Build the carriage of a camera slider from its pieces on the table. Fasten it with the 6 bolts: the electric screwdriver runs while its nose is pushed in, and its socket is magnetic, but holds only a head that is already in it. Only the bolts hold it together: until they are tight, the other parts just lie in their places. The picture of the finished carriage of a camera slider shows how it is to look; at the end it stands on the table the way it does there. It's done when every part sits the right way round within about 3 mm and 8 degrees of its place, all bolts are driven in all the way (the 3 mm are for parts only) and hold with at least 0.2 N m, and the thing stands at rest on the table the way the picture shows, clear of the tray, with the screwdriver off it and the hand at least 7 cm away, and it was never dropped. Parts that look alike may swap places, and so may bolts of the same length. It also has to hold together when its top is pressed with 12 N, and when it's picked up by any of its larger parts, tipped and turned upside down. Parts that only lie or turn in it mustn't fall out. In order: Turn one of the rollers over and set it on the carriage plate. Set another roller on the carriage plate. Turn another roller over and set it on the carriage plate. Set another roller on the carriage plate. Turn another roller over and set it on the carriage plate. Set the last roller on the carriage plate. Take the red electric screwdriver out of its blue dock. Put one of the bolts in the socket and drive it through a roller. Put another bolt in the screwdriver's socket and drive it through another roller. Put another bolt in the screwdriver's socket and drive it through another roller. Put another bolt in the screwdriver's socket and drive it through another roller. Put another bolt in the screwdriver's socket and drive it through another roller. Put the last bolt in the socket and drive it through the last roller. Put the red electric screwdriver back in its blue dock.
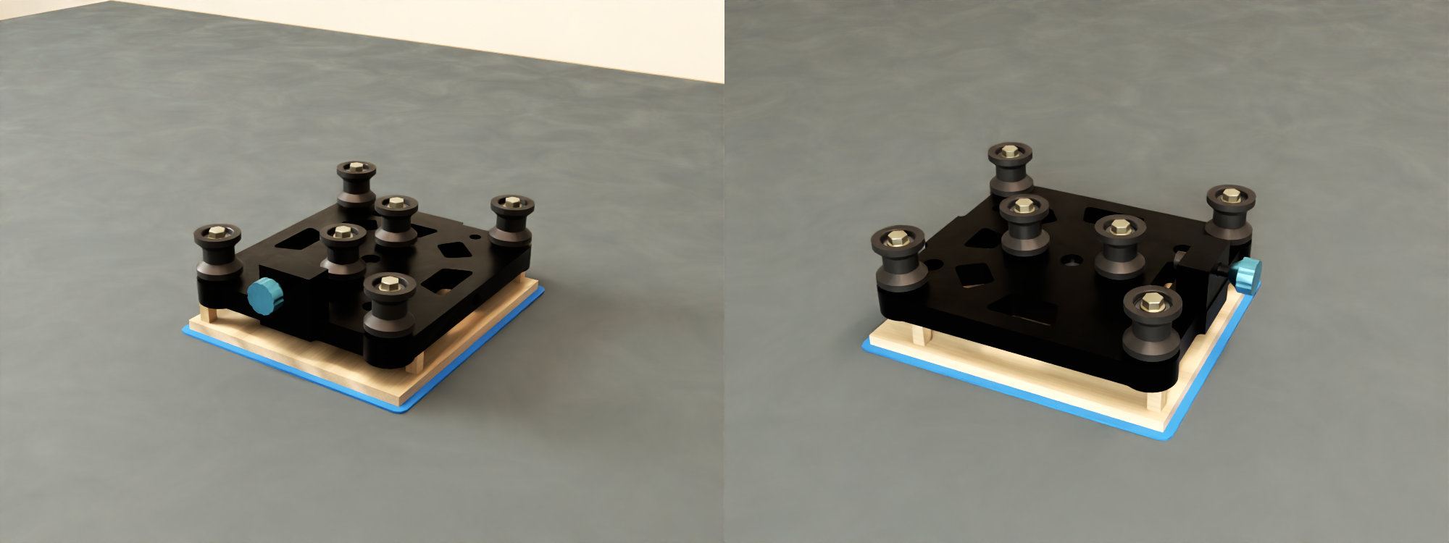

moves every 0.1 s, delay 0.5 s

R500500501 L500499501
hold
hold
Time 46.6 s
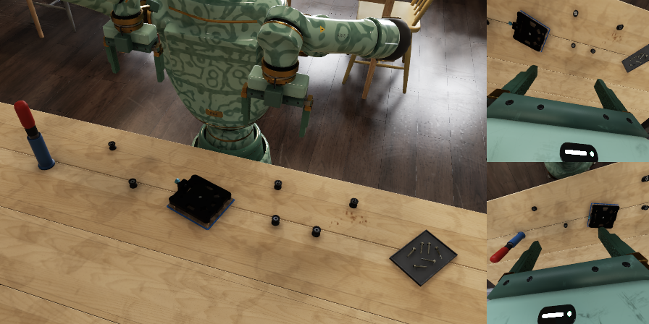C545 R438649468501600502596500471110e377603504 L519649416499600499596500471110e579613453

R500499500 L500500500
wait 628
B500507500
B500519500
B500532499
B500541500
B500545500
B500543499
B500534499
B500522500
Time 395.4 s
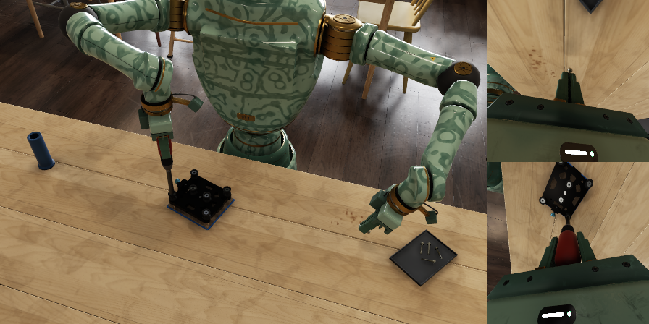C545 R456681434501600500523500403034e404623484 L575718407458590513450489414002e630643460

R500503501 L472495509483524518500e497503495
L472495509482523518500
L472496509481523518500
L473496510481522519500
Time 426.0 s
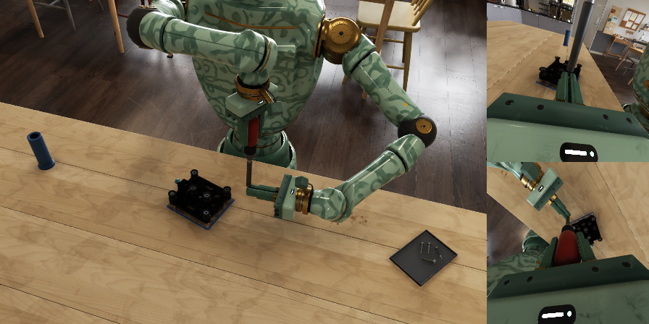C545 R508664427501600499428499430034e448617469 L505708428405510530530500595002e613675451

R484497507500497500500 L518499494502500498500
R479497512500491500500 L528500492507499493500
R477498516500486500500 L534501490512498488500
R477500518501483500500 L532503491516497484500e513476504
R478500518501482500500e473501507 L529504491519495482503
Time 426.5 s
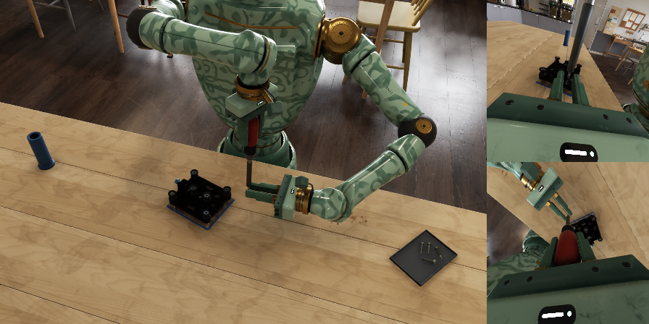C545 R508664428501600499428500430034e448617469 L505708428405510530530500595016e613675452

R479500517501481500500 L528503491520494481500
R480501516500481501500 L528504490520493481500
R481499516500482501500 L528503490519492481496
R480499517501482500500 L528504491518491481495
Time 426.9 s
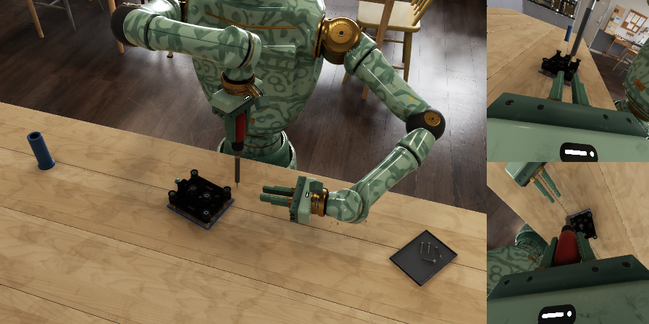C545 R499664432501600498437499422034e437616470 L516709425406516529528488595016e618670454

R479499517501482500500 L528504492518490481500
R479499516500482500500 L528504491518489481500
R480499516500482500500 L528503490517488482500
R481499517500481500500 L529503490517486482500
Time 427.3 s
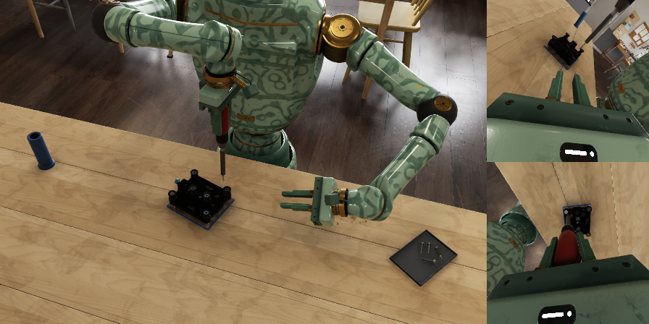C545 R490665439501600499460500408034e426616473 L529710422410532528512455589019e623661455

R481500517501481500500 L529504491516485482500
R481502516501483501500 L529504491516485482500
R484507513500486501500 L529504491515485482500
R489511510500490500500 L529504491514483482503
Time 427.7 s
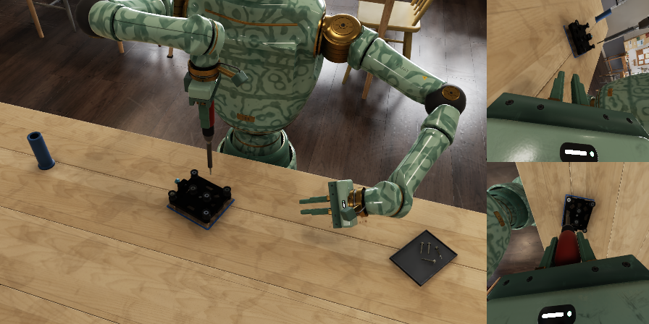C545 R481665445501600500486500401034e416615478 L541712418417549527484433572014e626655457

R495513506500494500500 L530504490513482483500
R498511502 L529504490513482483496
L529504490512481483500
L529503490511480483500
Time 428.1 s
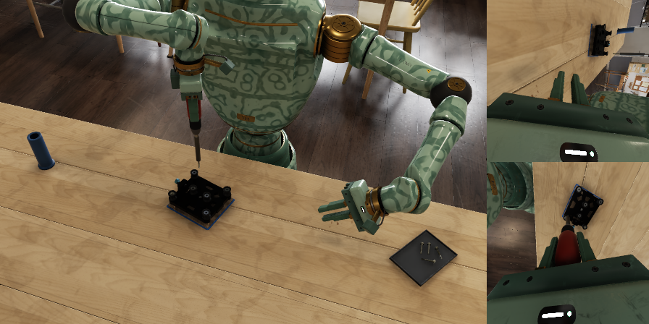C545 R472666452501600500514500401034e408615484 L554713415426563524452426547014e628651459

R501498501 L530502491510479484500
L530502491509479484500
R500499501 L529503491508478484500
L529503490507478485500
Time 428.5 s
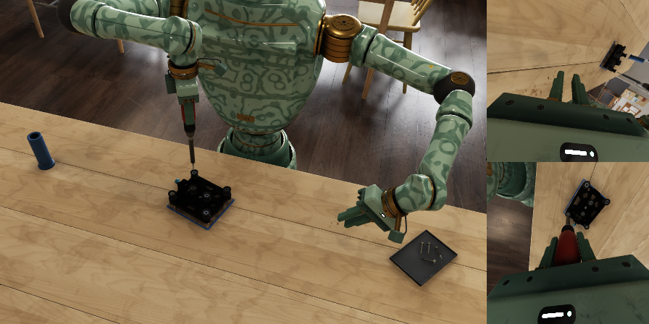C545 R469671454501600500524500403034e404618486 L566715411438575520426435516014e630649460

L529503490507477485500
L530502490506477485503
L529502490504476486500
L529502490503476486496
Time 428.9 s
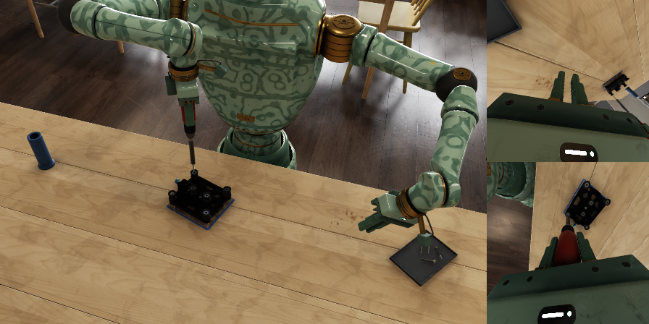C545 R469672454501600500523500403034e404618485 L579716406451586516413454482014e631647461

L530502490502476486500e500495499
L531502490501475486495
L531502490500475487500
L530503491499475488500
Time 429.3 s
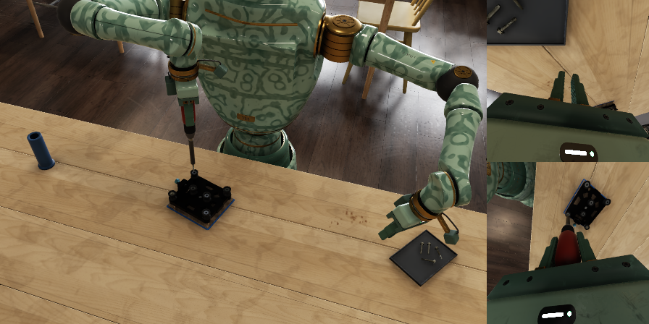C545 R469672454501600500523500403034e404618486 L591718402466593511417476449017e631646461

L528507492499477489500
L522510493498482491500
L512513496499490494500
L505512499499496498500
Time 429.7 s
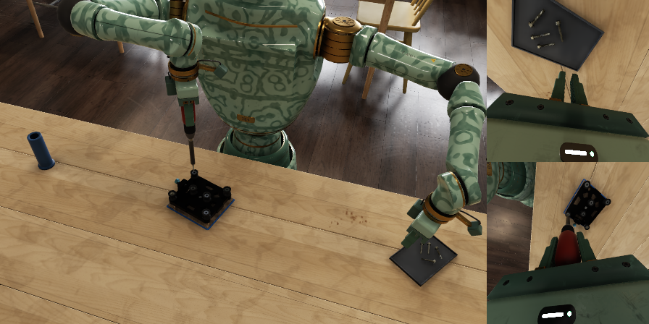C545 R469672454501600500523500403034e404619485 L604719397483598506438494421012e631644461

hold
L500501501
hold
hold
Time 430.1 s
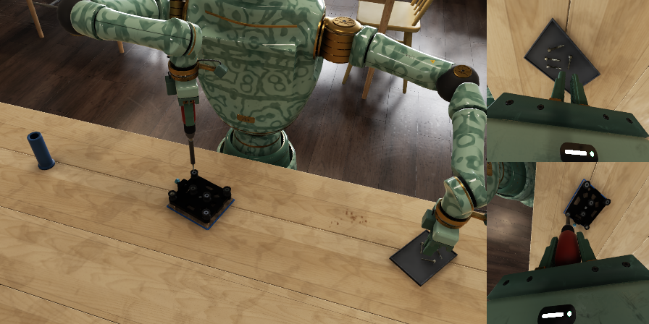C545 R469672454501600500523500403034e404619485 L615723393497600501467500406012e630645460

hold
hold
hold
hold
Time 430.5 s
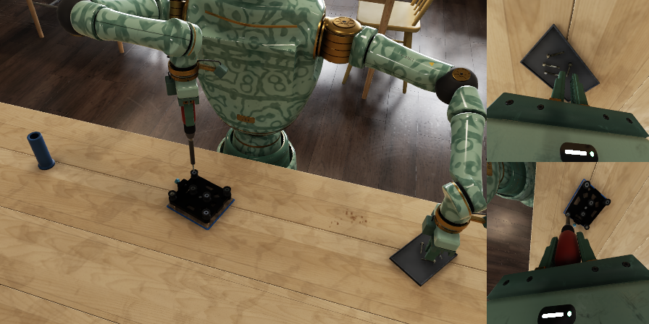C545 R469672454501600500523500403034e404619485 L617726392499600500470500404012e630646460

hold
hold
hold
hold
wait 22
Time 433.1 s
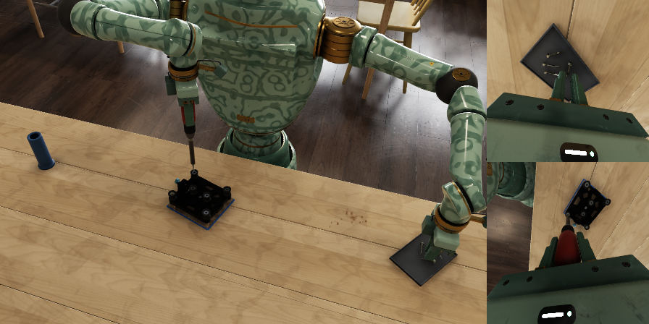C545 R469672454501600500523500403034e404619485 L617726392499600500470500405012e630646460

hold
hold
hold
hold
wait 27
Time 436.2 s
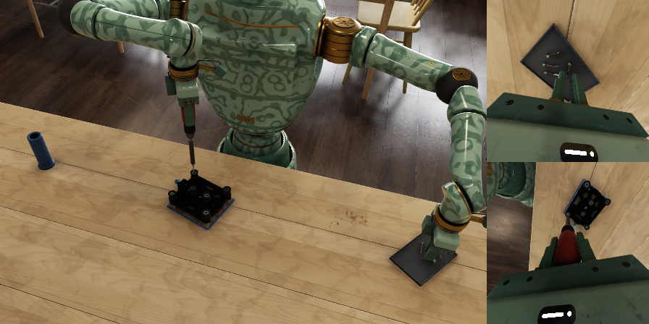C545 R469672454501600500523500403034e404619485 L617726392499600500470500405012e630646460

hold
hold
hold
hold
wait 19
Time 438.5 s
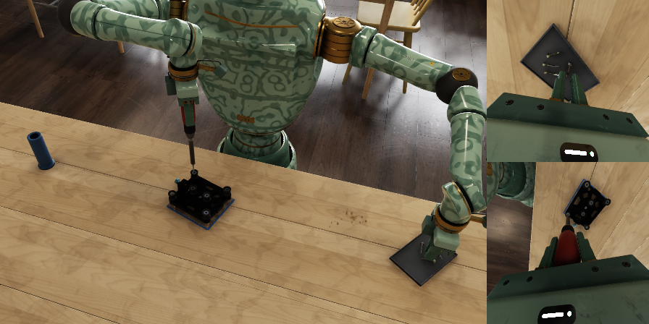C545 R469672454501600500523500403034e404619485 L617726392499600500470500405012e630646460

hold
hold
hold
hold
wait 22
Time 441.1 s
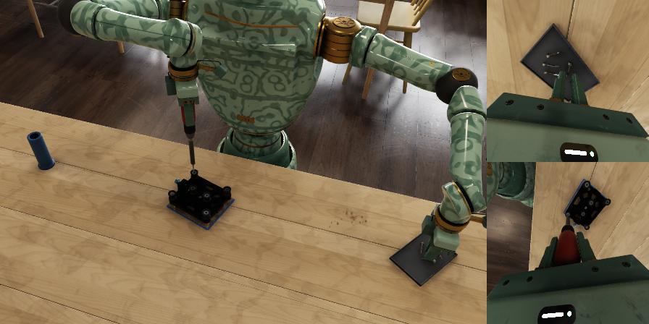C545 R469672454501600500523500403034e404619485 L617726392499600500470500405012e630646460

hold
R501501500
R501503500
R501503500
R500502501
R500502501
R500502501
R500501501
R500501501
R500503501
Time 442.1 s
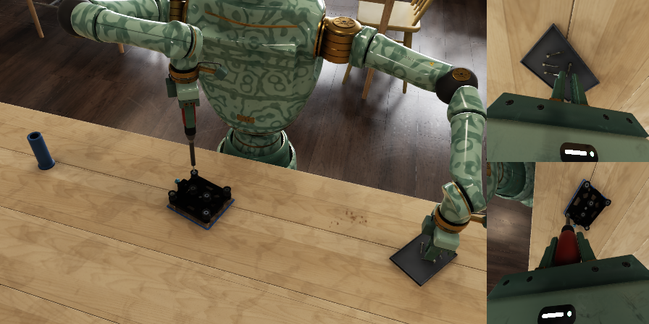C545 R469673454501600500523500403034e404619485 L617726392499600500470500405012e630646460

R500504501
R500504500
R500504500
R500505501
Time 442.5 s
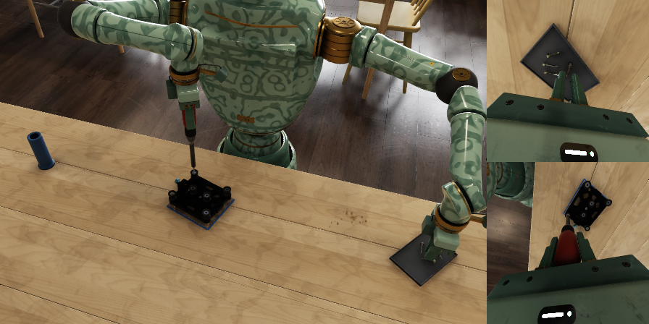C545 R469674454501600500523500403034e404620485 L617726392499600500470500405012e630646460

R500505501
R500503501
R501502501
R501501501
